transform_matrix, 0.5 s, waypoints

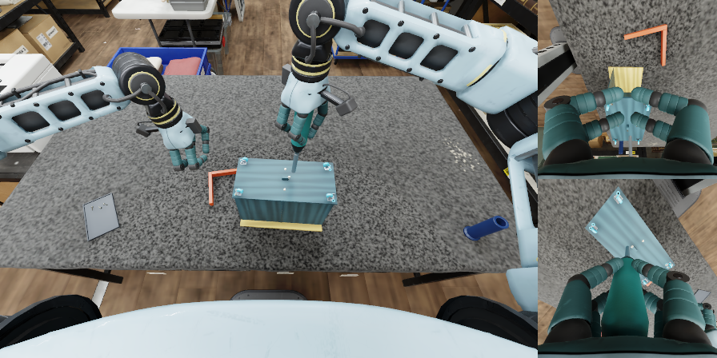R 447 -64 1122, 1 -1 -100, -70 71 -1, 9, tips 21 -12 129, 19 13 129, -19 8 128, -19 -9 128. L 451 171 1022, -1 -21 -98, 100 -7 0, 7, tips 19 12 109, 19 -12 109, -19 -11 110, -19 12 109. Base. Head 0 58. Camera 124 1 1454, 53 0 -85, 0 -100 0
right matrix: -0.714 -0.701 0.008 0.447 -0.701 0.713 -0.007 -0.064 -0.001 -0.010 -1.000 1.122; gripper: 0.009; thumb: 0.021 -0.012 0.129; index: 0.019 0.013 0.129; middle: -0.019 0.008 0.128; ring: -0.019 -0.009 0.128
left matrix: 0.067 0.998 -0.013 0.451 0.976 -0.068 -0.208 0.171 -0.208 0.001 -0.978 1.022; gripper: 0.007; thumb: 0.019 0.012 0.109; index: 0.019 -0.012 0.109; middle: -0.019 -0.011 0.110; ring: -0.019 0.012 0.109
base: 0.000 0.000 0.000
head: 0.001 1.013

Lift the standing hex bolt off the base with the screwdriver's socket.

right matrix: -0.714 -0.700 0.016 0.439 -0.701 0.714 -0.007 -0.055 -0.006 -0.016 -1.000 1.115; gripper: 0.000; thumb: 0.019 0.010 0.117; index: 0.019 -0.021 0.107; middle: -0.019 -0.021 0.107; ring: -0.019 0.021 0.108
left matrix: 0.066 0.998 -0.013 0.451 0.976 -0.068 -0.206 0.171 -0.207 0.001 -0.978 1.022; thumb: 0.019 0.011 0.109; index: 0.019 -0.011 0.110; middle: -0.019 -0.011 0.109; ring: -0.019 0.011 0.109
